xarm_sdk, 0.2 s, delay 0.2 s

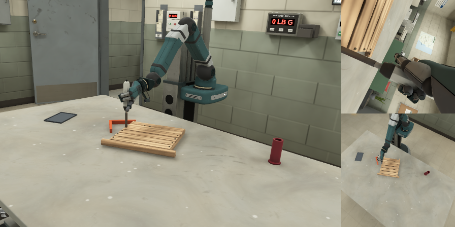R 21 -702 156, -59 -74 -34, 75 -65 12, 0, tips 65 96 79, 21 32 68, 4 34 59. Base. Camera 977 -1580 501, -57 77 -29, 79 60 6
arm.set_servo_cartesian([21.4, -701.7, 155.6, 161.2, 68.9, 31.4])
arm.set_gripper_position(0)
arm.move_thumb(64.8, 95.7, 78.7)
arm.move_index(21.5, 32.0, 68.2)
arm.move_middle(4.4, 33.5, 58.6)
base.move(0.0, 0.0, 0.0)

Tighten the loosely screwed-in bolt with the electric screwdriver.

arm.set_servo_cartesian([20.6, -701.3, 149.2, 161.6, 68.9, 31.7])
arm.move_thumb(64.2, 95.4, 79.5)
arm.move_index(22.1, 34.0, 63.0)
arm.move_middle(4.9, 38.4, 54.3)
